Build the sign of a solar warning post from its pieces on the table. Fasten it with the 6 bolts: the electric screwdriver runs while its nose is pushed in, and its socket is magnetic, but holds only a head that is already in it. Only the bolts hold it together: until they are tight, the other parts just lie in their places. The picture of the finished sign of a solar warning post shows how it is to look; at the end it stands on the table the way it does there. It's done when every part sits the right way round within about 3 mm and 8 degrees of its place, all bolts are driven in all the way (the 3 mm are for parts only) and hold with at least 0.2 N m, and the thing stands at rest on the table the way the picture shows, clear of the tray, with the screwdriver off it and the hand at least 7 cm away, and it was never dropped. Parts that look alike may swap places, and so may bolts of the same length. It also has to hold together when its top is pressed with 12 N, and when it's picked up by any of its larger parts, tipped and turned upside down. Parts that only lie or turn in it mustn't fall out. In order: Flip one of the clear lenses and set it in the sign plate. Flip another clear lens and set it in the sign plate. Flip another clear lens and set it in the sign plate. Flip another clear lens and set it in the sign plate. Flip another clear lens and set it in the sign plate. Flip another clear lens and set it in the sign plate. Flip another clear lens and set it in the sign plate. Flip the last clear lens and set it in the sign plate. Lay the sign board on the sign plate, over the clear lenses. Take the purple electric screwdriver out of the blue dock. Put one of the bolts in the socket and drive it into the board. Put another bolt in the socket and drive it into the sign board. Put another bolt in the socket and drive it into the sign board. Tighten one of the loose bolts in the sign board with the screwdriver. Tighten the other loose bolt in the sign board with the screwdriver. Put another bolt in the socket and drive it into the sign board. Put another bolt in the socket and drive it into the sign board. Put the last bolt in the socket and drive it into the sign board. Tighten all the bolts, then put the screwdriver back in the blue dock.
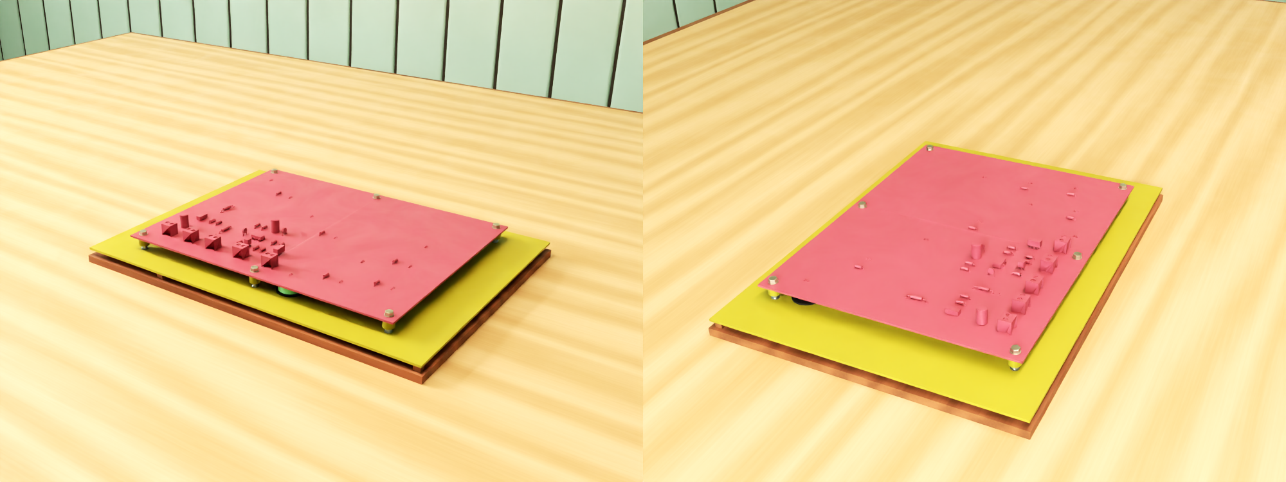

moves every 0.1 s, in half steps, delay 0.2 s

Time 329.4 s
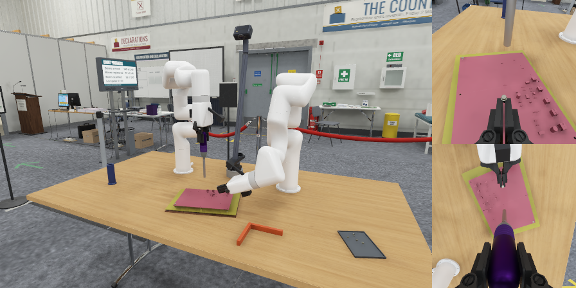C513 R485561532502600501449502414031e451498633 L500617525418539541543496590002e581503545

L462498515498500502500
L475498510
L489500506
hold
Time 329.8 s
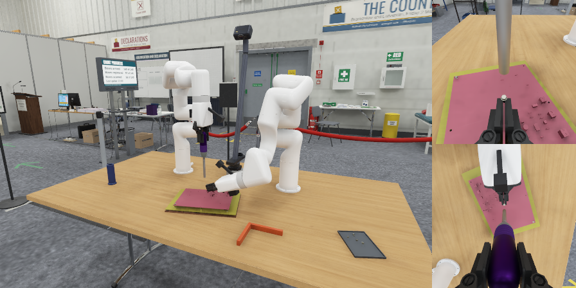C513 R485561532502600501449502414031e451498633 L490618529417536541544500590002e578504544

hold
hold
hold
hold
hold
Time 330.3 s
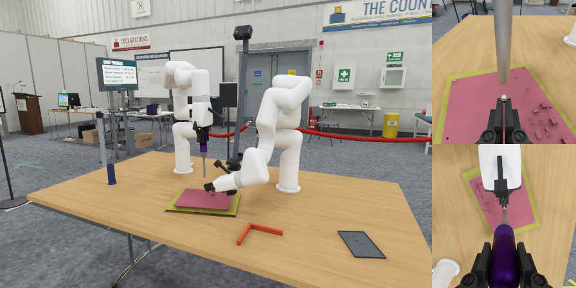C513 R485561532502600501449502414031e451498633 L489618530417536541544500590002e578504544

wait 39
R500502500
R500506502
R498512502500500498500
R496516503497500496500
R492520503497500496500
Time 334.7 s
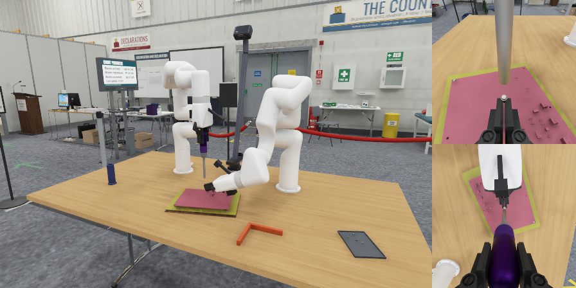C513 R485563532503600500449502414031e451498633 L489618530417536541544500590002e578504544

R493522505497500496500
R495518505497500496500
R496514503497500496500
hold
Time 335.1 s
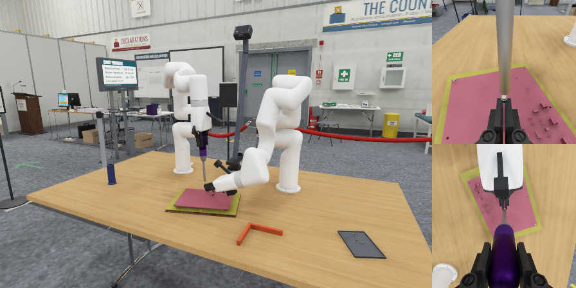C513 R484567533505600499449502414031e450498636 L489618530417536541544500590002e578504544

R500502500
hold
R500498500
hold
hold
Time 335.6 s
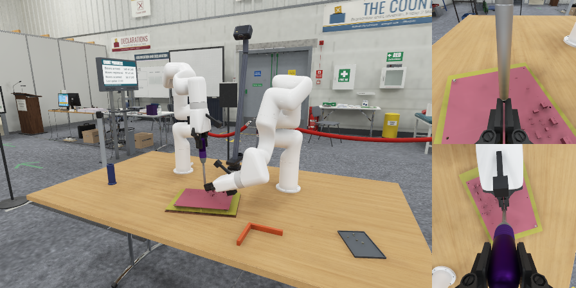C513 R484568533506600498449501414031e450498636 L489618530417536541544500590002e578504544

hold
hold
hold
hold
hold
R498498500
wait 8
R500500500
R500502500
R500504500
